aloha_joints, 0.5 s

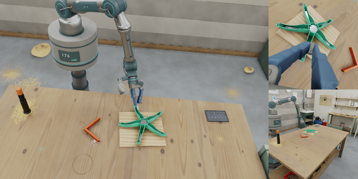R joints -58 66 100 53 -28 151, 447 499 114, 57 22 -79, 49 -87 11, 10. Torso joints 368. Base. Camera 1512 493 1283, -71 -1 -70, -7 100 6
[-1.016, 1.147, 1.742, 0.929, -0.485, 2.634, 0.12, 0.368, 0.000, 0.000, 0.000]

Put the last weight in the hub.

[-1.023, 1.207, 1.685, 0.894, -0.497, 2.716, 0.06, 0.368, 0.000, 0.000, 0.000]
